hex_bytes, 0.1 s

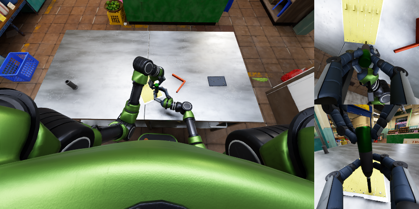R 0 697 377, -60 0 80, 80 0 60, 23, tips 0 -20 145, 12 20 146, -12 20 147. L -2 636 386, 0 100 0, 89 0 46, 18, tips 0 17 142, 12 -16 144, -12 -21 145. Base. Camera 1577, 0 93 36, 100 0 0

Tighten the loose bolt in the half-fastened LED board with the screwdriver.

80F7FC7F6800800800EE68008008008008008008008008008018017F1800800800F91800800800800800800800800800800800800
